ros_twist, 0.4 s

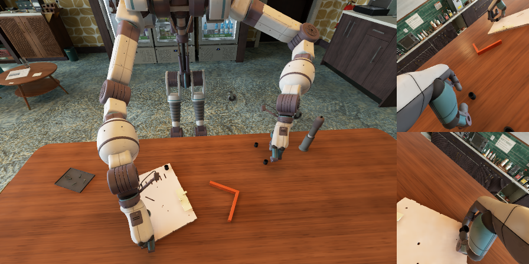R 891 -137 773, 0 0 -100, 96 29 0, 6, tips 24 38 133, 27 73 135, 9 56 78. L 577 412 814, 0 0 -100, -97 26 0, 23, tips 24 -28 133, 25 -88 135, 9 -54 93. Base. Camera 1112 38 1487, -73 3 -68, 5 100 -2

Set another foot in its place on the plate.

right_twist: {linear: {x: 0.000, y: 0.000, z: -0.004}, angular: {x: 0.00, y: 0.00, z: 0.00}}
right_gripper: {position: 0.009}
right_thumb: {thumb_x: -0.002, thumb_y: -0.017, thumb_z: 0.004}
right_index: {index_x: -0.002, index_y: 0.019, index_z: 0.006}
right_middle: {middle_x: 0.000, middle_y: 0.000, middle_z: 0.000}
left_twist: {linear: {x: 0.000, y: 0.000, z: 0.000}, angular: {x: 0.00, y: 0.00, z: 0.00}}
left_gripper: {position: 0.023}
left_thumb: {thumb_x: 0.000, thumb_y: 0.000, thumb_z: 0.000}
left_index: {index_x: 0.000, index_y: 0.000, index_z: 0.000}
left_middle: {middle_x: 0.000, middle_y: 0.000, middle_z: 0.000}
cmd_vel: {linear: {x: 0.000, y: 0.000}, angular: {z: 0.000}}
